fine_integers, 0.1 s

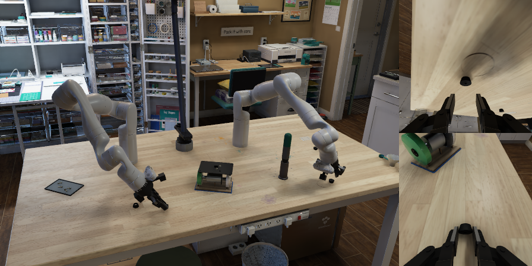R 544 -278 31, 0 60 -80, 100 0 0, 25. L 609 538 65, -31 53 -79, -86 -52 -1, 38. Camera 1773 -578 891, -86 33 -39, 35 94 1
54364,-27752,3103,-18505,-18477,-6242,2490,60906,53828,6521,-23556,13256,7988,3773

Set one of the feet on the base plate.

54292,-27689,2903,-18414,-18547,-6211,3509,60887,53855,6517,-23558,13254,7992,3772
